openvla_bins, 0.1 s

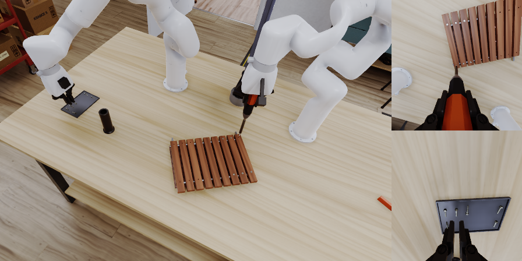R -559 -141 1120, 9 66 75, 50 -68 54, 8. L 198 -111 906, -8 61 79, -100 -7 -4, 30. Camera 887, 8 -62 -78

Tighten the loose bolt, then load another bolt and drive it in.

128 128 128 128 128 128 26 128 129 129 128 128 128 0
